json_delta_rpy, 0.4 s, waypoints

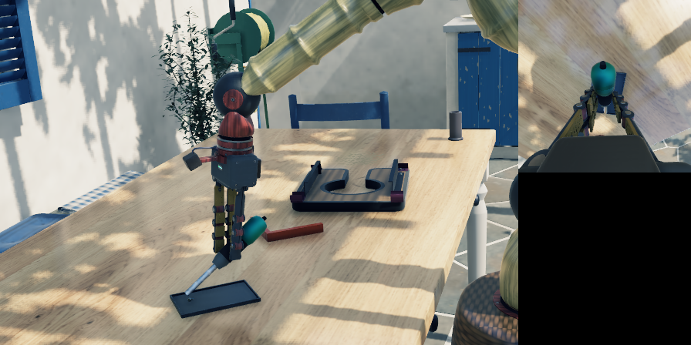R 576 122 100, 13 3 -99, -74 67 -8, 30. Base. Camera 21 1320 591, 36 -89 -26, -93 -36 -8

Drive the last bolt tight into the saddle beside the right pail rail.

{"arm": {"position": {"x": 0.9, "y": -11.6, "z": 7.9}, "rotation": {"roll": 0.6, "pitch": -0.3, "yaw": 2.7}, "grip": 0.00}, "base": {"forward": 0.0, "left": 0.1, "turn_left": 0.0}}
